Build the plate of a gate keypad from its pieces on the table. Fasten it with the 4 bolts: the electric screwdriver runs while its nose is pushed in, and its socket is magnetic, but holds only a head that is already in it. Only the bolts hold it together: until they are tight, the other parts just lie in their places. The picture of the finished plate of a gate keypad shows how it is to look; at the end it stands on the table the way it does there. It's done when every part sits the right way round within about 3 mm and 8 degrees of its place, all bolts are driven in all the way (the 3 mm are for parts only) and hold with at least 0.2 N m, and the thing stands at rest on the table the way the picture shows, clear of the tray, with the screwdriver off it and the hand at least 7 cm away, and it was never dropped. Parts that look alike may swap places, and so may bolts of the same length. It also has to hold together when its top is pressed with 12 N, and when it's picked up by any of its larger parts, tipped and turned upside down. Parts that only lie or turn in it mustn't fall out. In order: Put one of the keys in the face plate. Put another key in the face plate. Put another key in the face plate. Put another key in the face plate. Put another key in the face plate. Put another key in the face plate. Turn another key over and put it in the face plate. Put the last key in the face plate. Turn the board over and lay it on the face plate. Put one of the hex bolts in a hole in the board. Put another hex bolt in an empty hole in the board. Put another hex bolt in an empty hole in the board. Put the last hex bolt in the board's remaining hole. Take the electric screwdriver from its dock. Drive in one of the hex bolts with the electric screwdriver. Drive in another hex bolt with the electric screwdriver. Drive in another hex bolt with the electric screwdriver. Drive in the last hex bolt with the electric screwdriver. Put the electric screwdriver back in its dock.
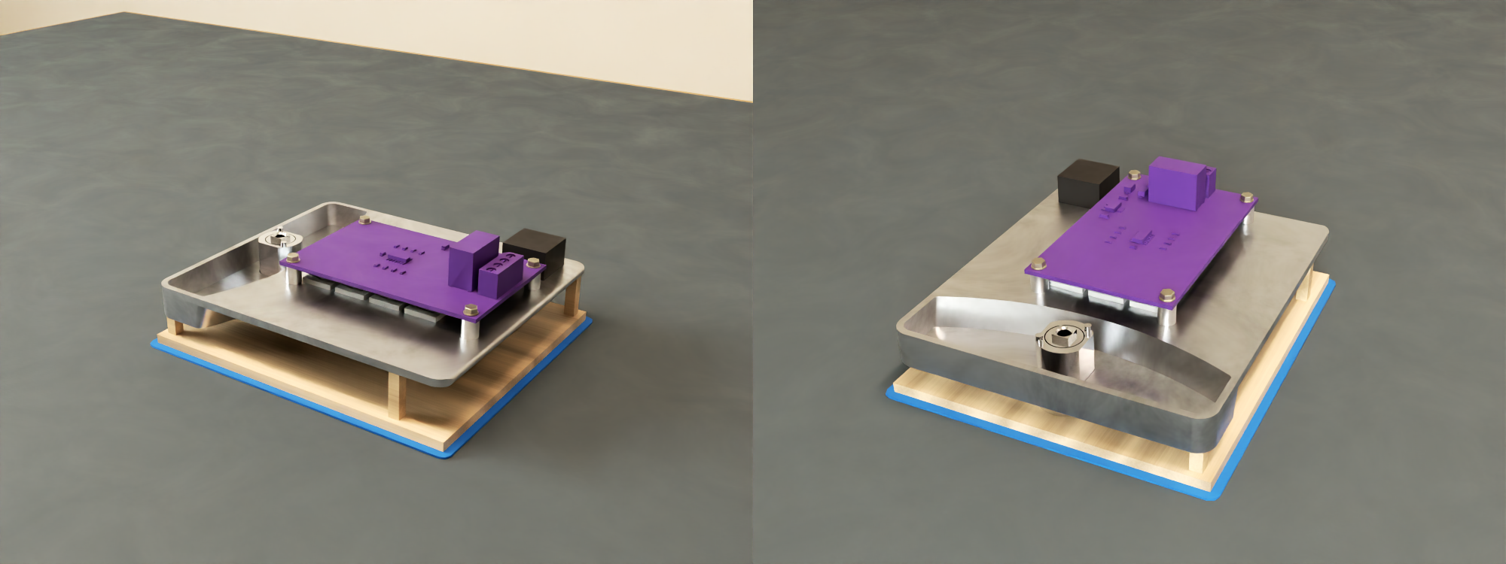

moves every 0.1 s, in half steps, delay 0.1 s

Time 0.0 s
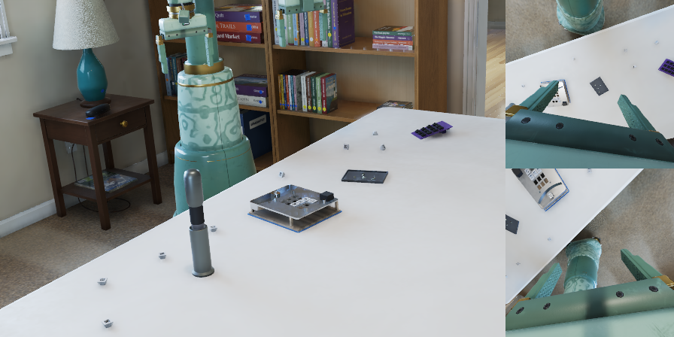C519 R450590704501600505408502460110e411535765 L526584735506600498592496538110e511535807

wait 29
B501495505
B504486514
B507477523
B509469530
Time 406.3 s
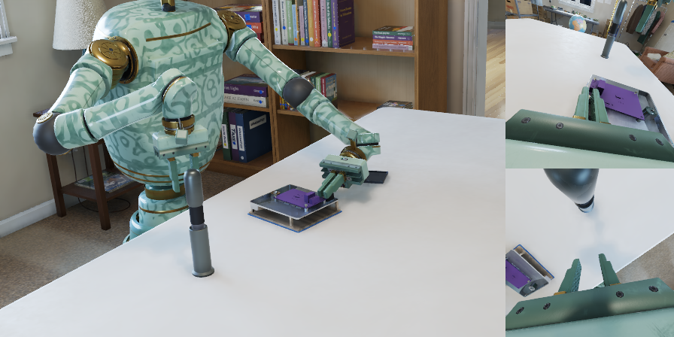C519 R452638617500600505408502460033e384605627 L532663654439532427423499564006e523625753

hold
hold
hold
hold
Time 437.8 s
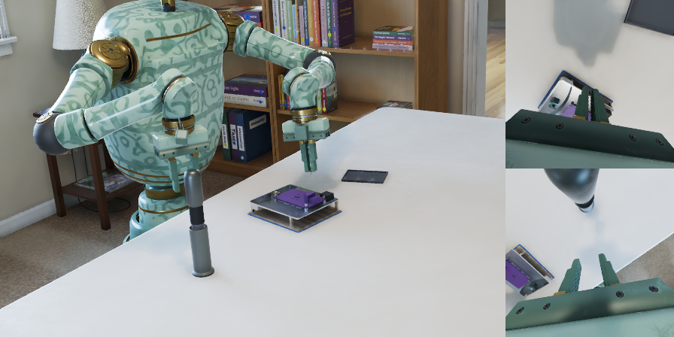C519 R452638617500600505408502460033e384605627 L520656683503596472593487467007e539613766

L455508457468492524500
L469516470479494515500
L481518483488498508500
L490514494
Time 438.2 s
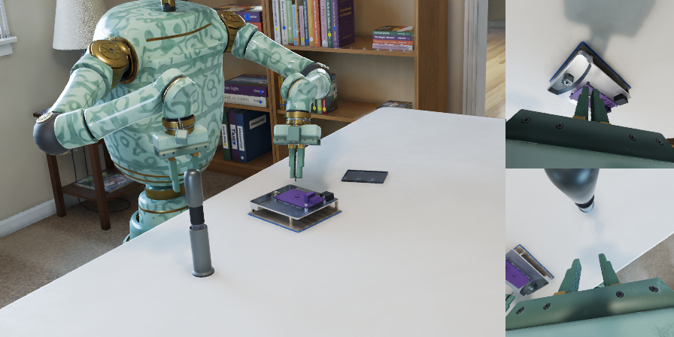C519 R452638617500600505408502460033e384605627 L512658676491588454596496473007e536621768

L494510498
hold
hold
hold
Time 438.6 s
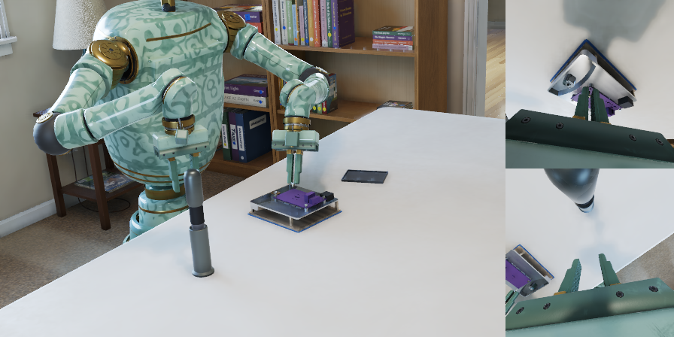C519 R452638617500600505408502460033e384605627 L511660675490588453596496473007e535622768

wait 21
L500502500
L500504500499500502500
L500506500
L500506500
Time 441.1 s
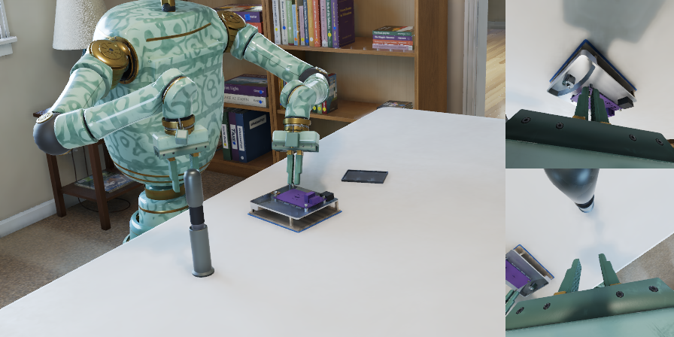C519 R452638617500600505408502460033e384605627 L511660675490587453596497473007e535622768

L500506500
L500504500
L498504499
L498504499
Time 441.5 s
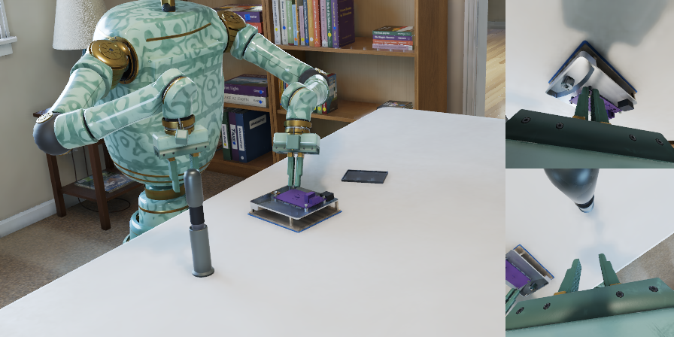C519 R452638617500600505408502460033e384605627 L512662675490587453596497473007e534623768

L498504499
L500504500
L500498500
hold
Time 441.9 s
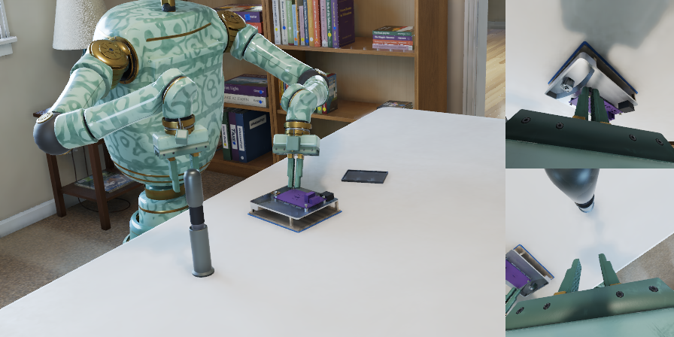C519 R452638617500600505408502460033e384605627 L511663675489587453596497473007e534623768

hold
hold
hold
hold
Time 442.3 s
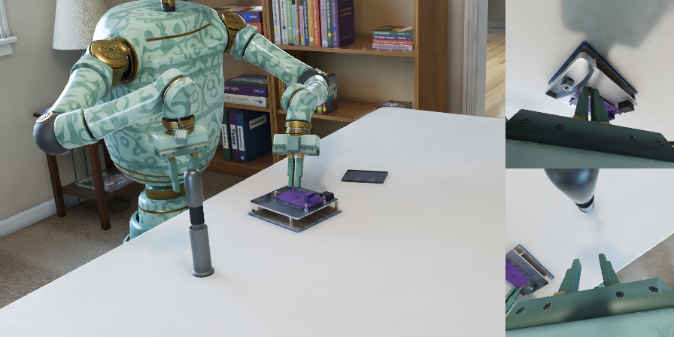C519 R452638617500600505408502460033e384605627 L512662675490587453596497473007e534623768

hold
hold
hold
hold
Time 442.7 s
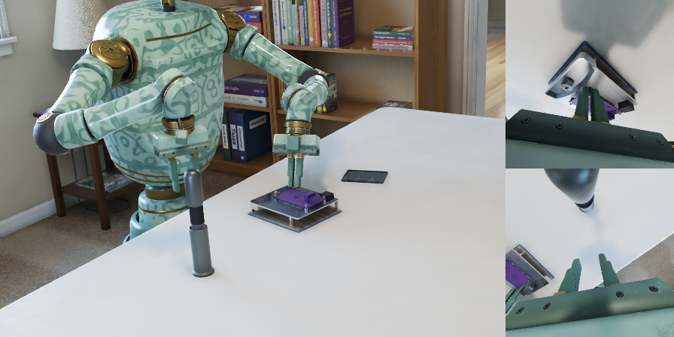C519 R452638617500600505408502460033e384605627 L512662675490587453596497473007e534623768

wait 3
L498500499
hold
L500502500
L500502500
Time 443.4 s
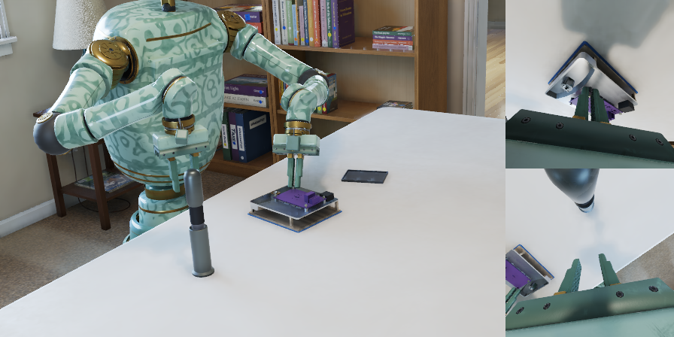C519 R452638617500600505408502460033e384605627 L511662675490587453596497473007e534623768

L498502499
hold
hold
hold
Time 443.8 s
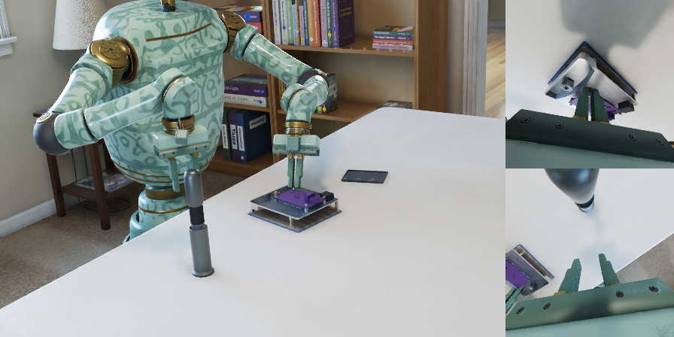C519 R452638617500600505408502460033e384605627 L511663675490587452596497473007e534623768

L498502499
hold
hold
hold
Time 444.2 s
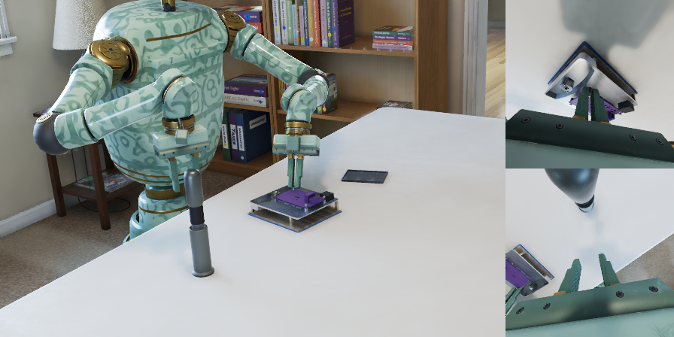C519 R452638617500600505408502460033e384605627 L511663675490587452596497473007e534623768

hold
hold
hold
hold
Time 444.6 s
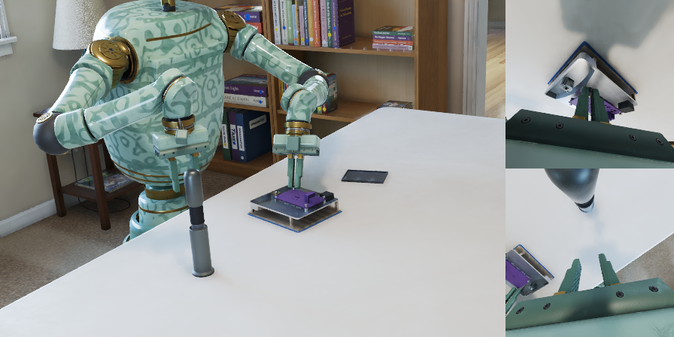C519 R452638617500600505408502460033e384605627 L511663675490587452596497473007e534623768

hold
hold
hold
hold
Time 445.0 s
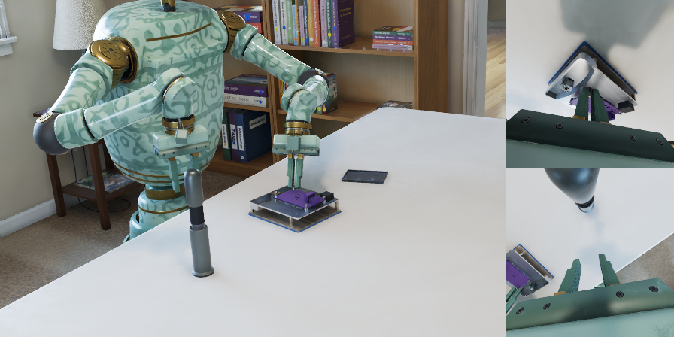C519 R452638617500600505408502460033e384605627 L511663675490587452596497473007e534623768

hold
hold
hold
hold
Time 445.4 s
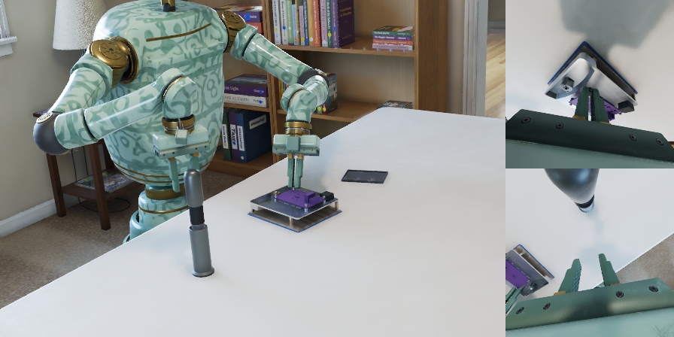C519 R452638617500600505408502460033e384605627 L511663675490587452596497473007e534623768

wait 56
R501494498500502500508 L498502499500502500504
R503478493500504500500 L498500499
R507460479500512500510 L498498499500500500500
R511440457500526500500 L500492500
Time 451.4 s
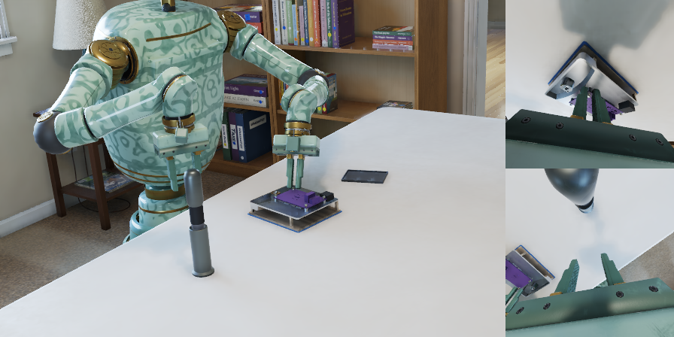C519 R452635616500600505407502462052e386602626 L511663675489587453596497472011e534623768

R514430441500538500510e526444485 L502488501
R517430429500546500500e530434486 L502482501
R518434425498548499500 L500478504
R516444431498540499500e537448494 L502470512501502498500
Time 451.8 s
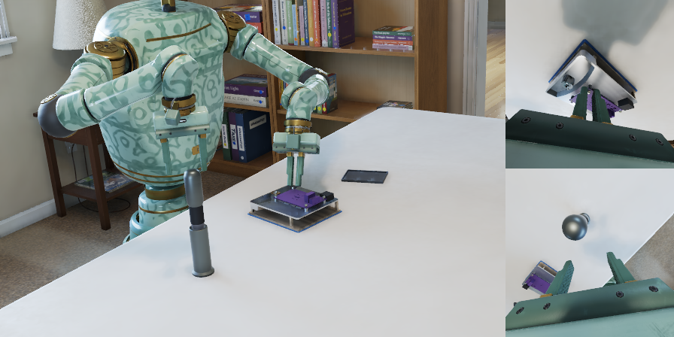C519 R456619601501600505400502495062e393590623 L512659675489587452596497473011e535622768

R512462444498530499500 L509464525503504497500
R510478461498518499500 L521456548509508495500
R506494476498508499500 L532456568515510491504
R505502489 L535462577520514489500
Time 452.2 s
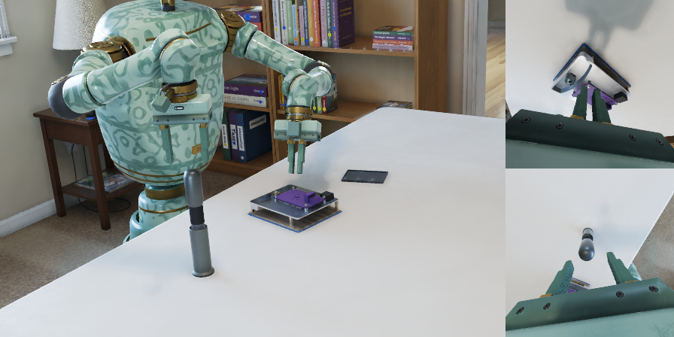C519 R458614592502600505401502510062e398585622 L515652682491590456595495469011e541615773

R502502494 L536468584520516489505
R501500498 L537472589522518490500
R500498500500500500500 L536474591524518488505
L537474589524518490500
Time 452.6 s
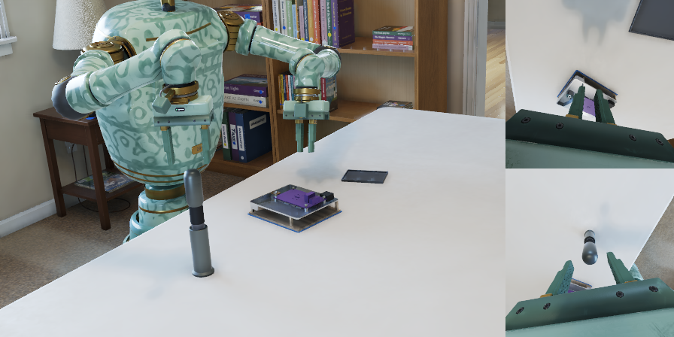C519 R458614591502600504401502511062e399585622 L523645700495595470590492457024e547605782

R499500502 L537474589524518490505
L538476590521518491500
L537478587520516493504
L532482574518514494500
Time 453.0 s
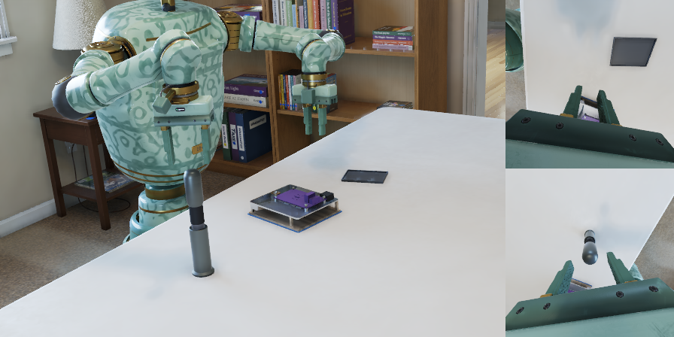C519 R458614591502600504401502511062e399585622 L531640718499599485583493445033e550596794

L526484558514510497500
L517492542510506498500
L509496525
L505498515
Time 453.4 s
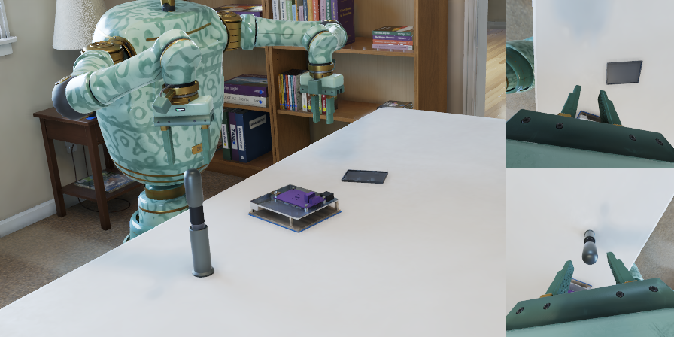C519 R458614591502600504401502511062e399585622 L536637729501600493579495439033e551593800

L503498508502500501504
hold
hold
L500498500500500500497
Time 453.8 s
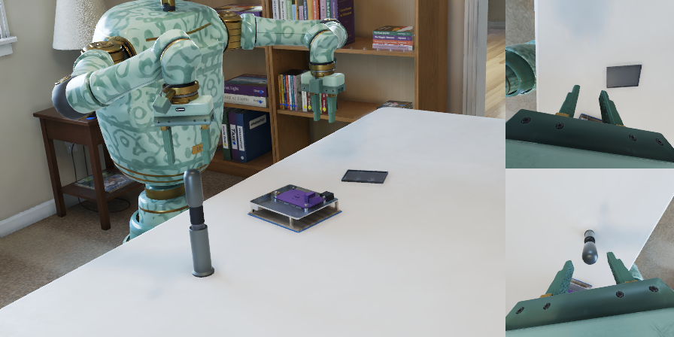C519 R458614591502600504401502511062e399585622 L537637731500600494579496439037e551593801

hold
hold
L497500501
hold
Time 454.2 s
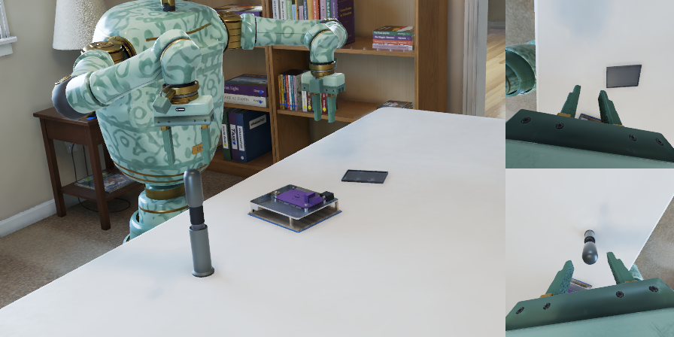C519 R458614591502600504401502511062e399585622 L537637730500600494579496439034e551593801

hold
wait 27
R498514504
R500532506
R500550504
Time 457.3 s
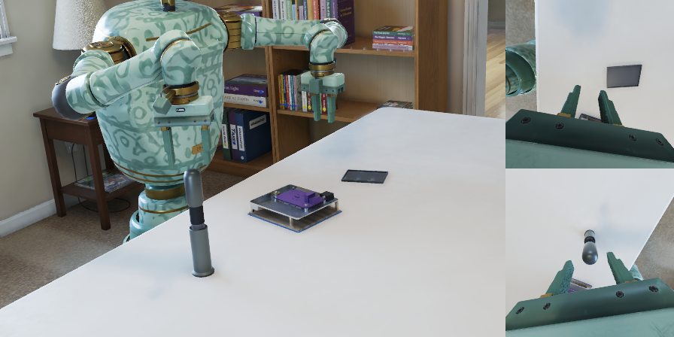C519 R458616591502600504401502511062e398587622 L536637731500600494579496439034e551593801

R500562504
R499566502
R499562502
R499544502
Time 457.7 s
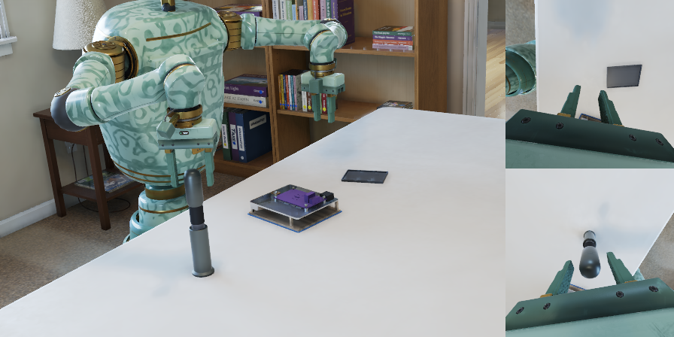C519 R458630592502600504401501511062e397594623 L536637731500600494579496439034e551593801

R499526502
R497514501
R497508501
hold
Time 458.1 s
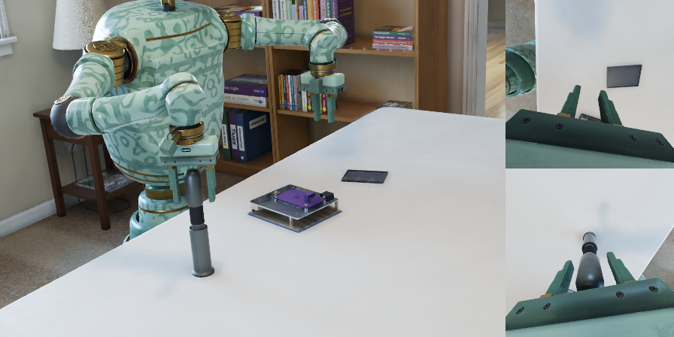C519 R458635592502600504401502511062e396596623 L536637731500600494579496439034e551593801

R500500500
R500498500500500500460
R500498500500500500460
R499498502500500500460
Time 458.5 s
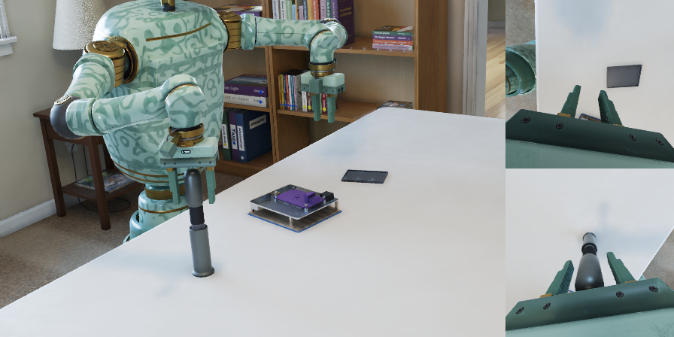C519 R458636592502600504401502511037e396596623 L537637731500600494579496439034e551593801

R497500501500500500490
R497500501500500500490
R497500501500500500490
hold
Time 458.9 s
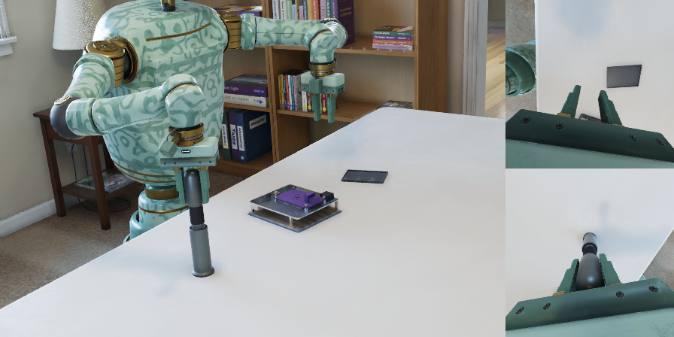C519 R458636592503600504401502511035e396596623 L537637731500600494579496439034e551593801

hold
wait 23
R499496502
R500482500
R500462500
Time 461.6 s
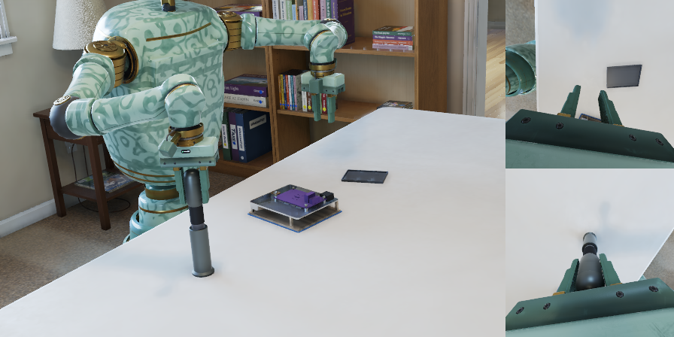C519 R458635592502600504401502511035e396595623 L537637730500600494579496439034e551593801

R499438502
R497426501
R497420501
R499422502
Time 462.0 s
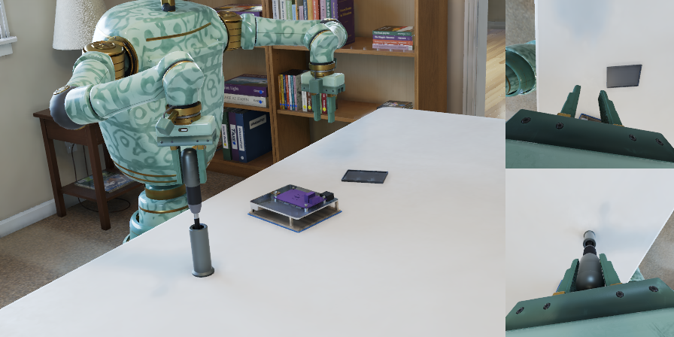C519 R458621592502600504401502511035e397588622 L536637730500600494579496439034e551593801

R501422503
R511430509500498500500e515450500
R538454529500492500500e525456502
R562480548500486500500
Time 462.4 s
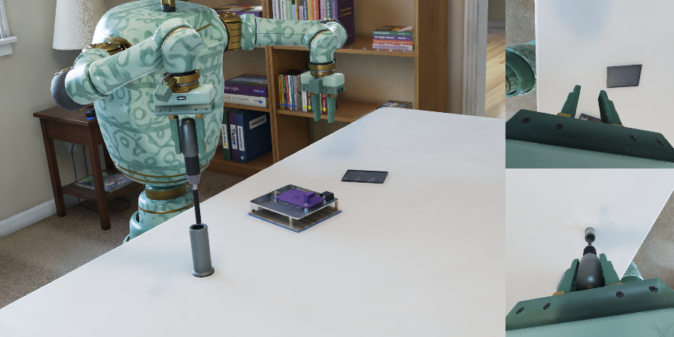C519 R462607594502600504400502508035e401578622 L536637730500600494579496439034e551593801

R576498556498476499500
R580508562498468499500
R582512564500464500500
R581512566500462500500
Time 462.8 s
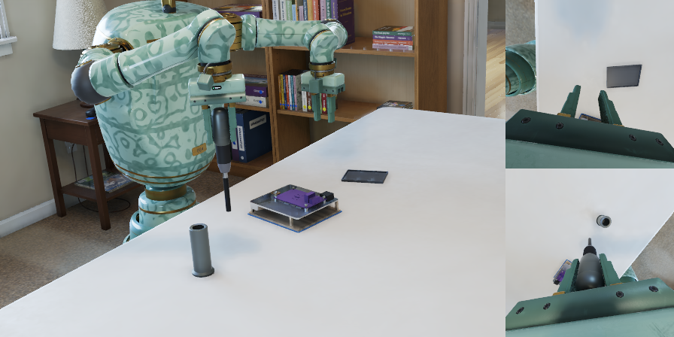C519 R479609607501600504401501487035e414578624 L536637730501600494579496439034e551593801

R582512564501462498500
R583510565501462498500
R584512563500464500500
R579512561500466500500e578518537
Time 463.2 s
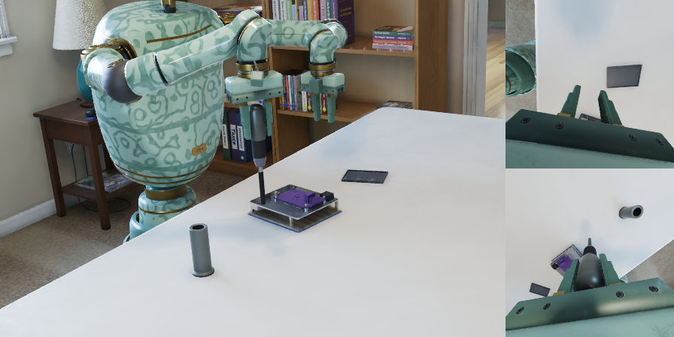C519 R498612620500600505409501459035e430580628 L536637730501600494579496439034e551593801

R571512553501472498500
R556512543499480497500
R536510528498490499500
R520504515500496500500
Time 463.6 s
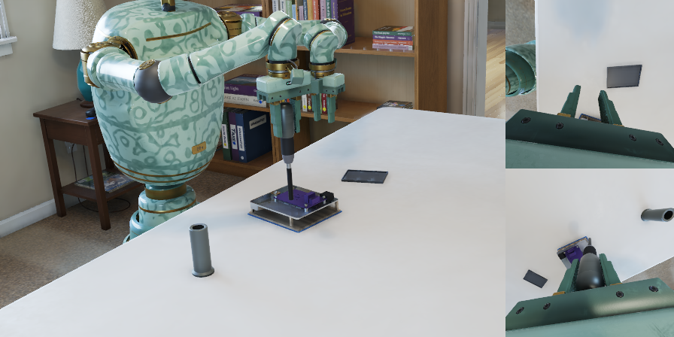C519 R511615629499600504416502446035e443583635 L537637731500600494579496439034e551593801

R510500508500498500500
hold
R501498503
R500498500
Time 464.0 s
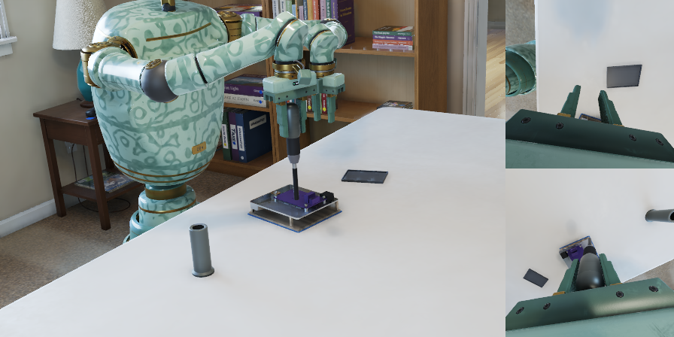C519 R512616630499600504417502445035e444583636 L537637731500600494579496439034e551593801

hold
hold
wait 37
R500494506
R507490520
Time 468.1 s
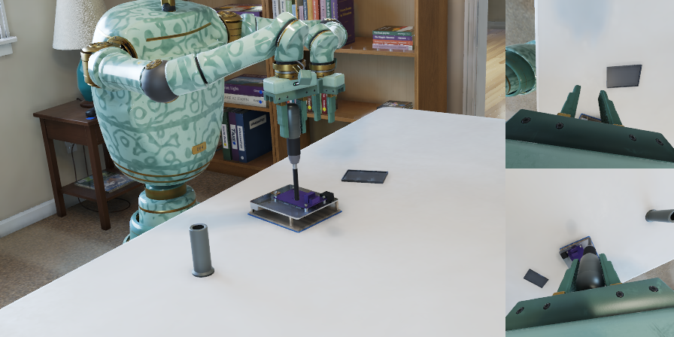C519 R512616630499600504417502445035e444583636 L537637730500600494579496439034e551593801

R515494537
R520514550502500501500
R522532550
R516530535502500501500
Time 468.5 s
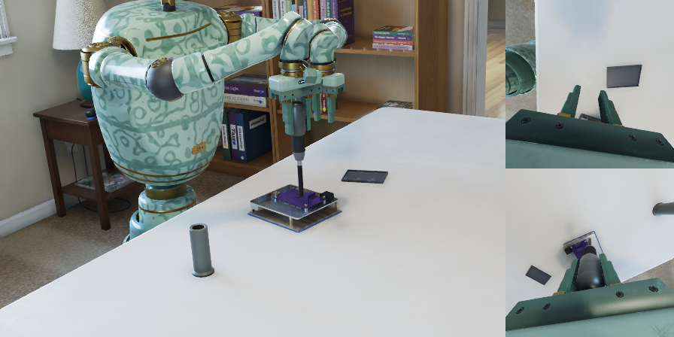C519 R517619639499600505417502445035e448584639 L537637731500600494579496439034e551593801

R507518520
R501508509
R500502506
hold
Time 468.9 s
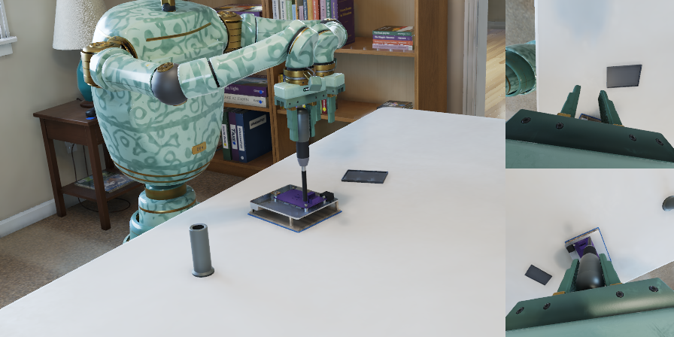C519 R518622642498600506417502445035e449586640 L537637730500600494579496439034e551593801

R499498502
hold
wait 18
R498502499
R499508497
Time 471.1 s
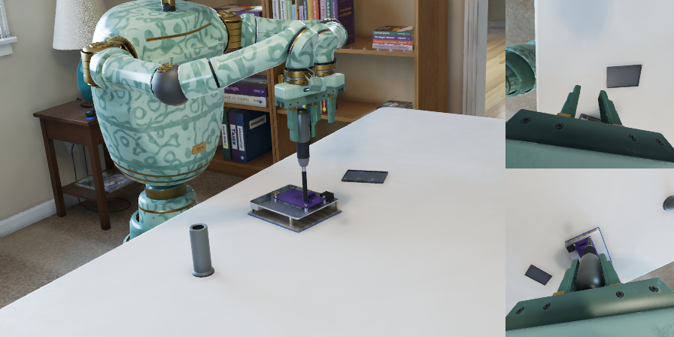C519 R518622642498600506417502445035e449586640 L537637730500600494579496439034e551593801

R501512498
R500510500
R499510502
R497512501
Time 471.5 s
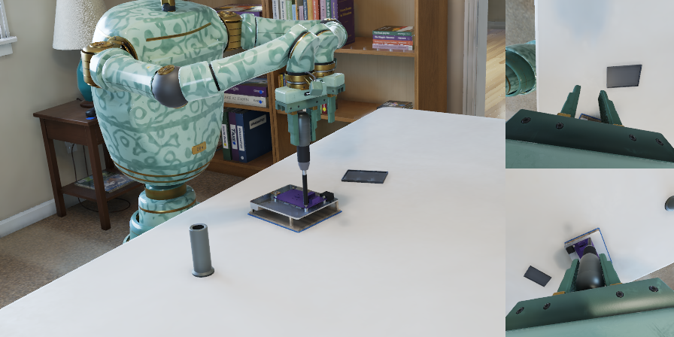C519 R518624641498600506417502445035e449588640 L536637731501600494579496439034e551593801

hold
R500510500
R500510500
hold
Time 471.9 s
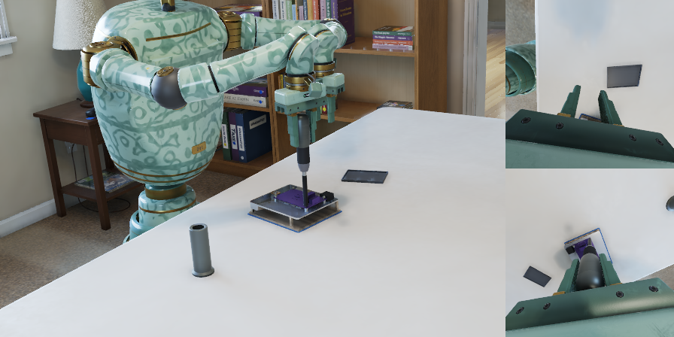C519 R518625641498600506417502445035e449588640 L536637731500600494579496439034e551593801

R498510499
hold
R498510499
R500512500
